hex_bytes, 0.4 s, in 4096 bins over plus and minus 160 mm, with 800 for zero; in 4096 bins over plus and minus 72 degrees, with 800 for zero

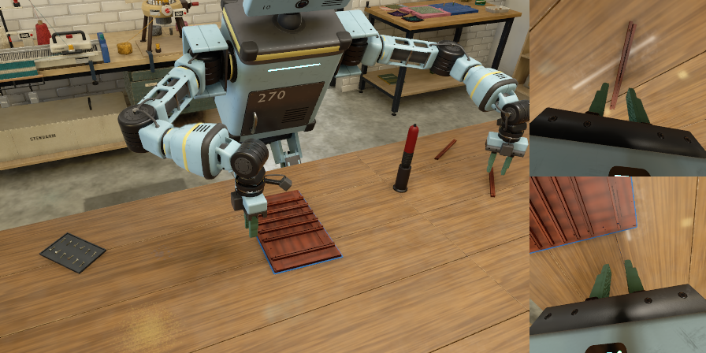R -27 722 817, 1 100 1, 32 0 -95, 25. L 775 784 1187, 0 100 0, 92 0 -38, 32. Base. Camera 1604, 1 57 82, 100 -1 0

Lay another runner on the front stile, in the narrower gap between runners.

800800800800800800C5380180682D800800800B4D800800800
